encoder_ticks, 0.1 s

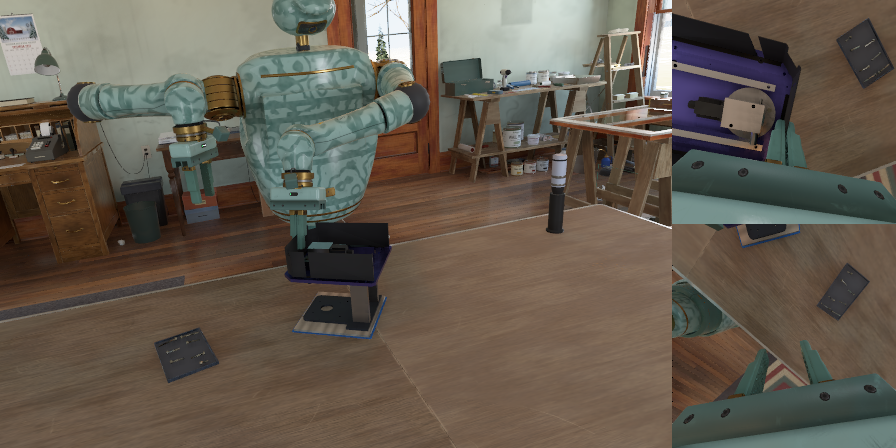R joints 118 76 -107 131 131 -109 31, 358 -320 272, 0 0 -100, 86 -52 0, 45. L joints 91 -8 -100 78 96 -84 82, 466 -140 159, 24 -15 -96, -53 -85 0, 1. Torso joints 331. Base. Camera 1405 -281 537, -91 22 -34, 27 96 -9
3396,2907,831,3538,3538,812,2396,45,3086,1961,906,2934,3137,1097,2979,1,331,0,0,2048

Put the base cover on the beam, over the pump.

3396,2907,831,3537,3538,812,2395,45,3085,1960,906,2931,3137,1098,2977,15,331,0,0,2048
